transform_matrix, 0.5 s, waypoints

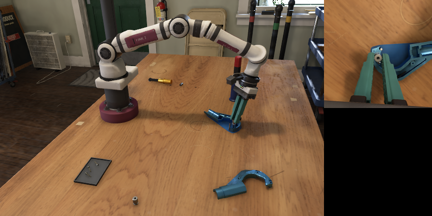R 498 -20 55, -21 -15 -97, -60 80 0, 13. Camera 508 -885 581, -29 82 -49, 95 30 -5
matrix: -0.771 -0.602 -0.208 0.498 -0.582 0.798 -0.155 -0.020 0.259 0.002 -0.966 0.055; gripper: 0.013

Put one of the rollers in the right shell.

matrix: -0.778 -0.595 -0.201 0.498 -0.573 0.804 -0.163 -0.020 0.258 -0.012 -0.966 0.043; gripper: 0.000
